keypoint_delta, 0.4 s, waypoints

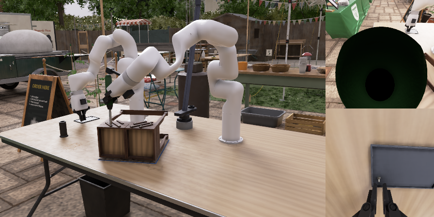R -544 504 1911, 15 98 -12, 62 0 78, 11. L -235 257 1281, -65 62 44, 57 0 82, 29. Camera 544, -1 23 97, 100 3 0

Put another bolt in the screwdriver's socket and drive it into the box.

R500508501501501500500501500 L501506500483500476517500524
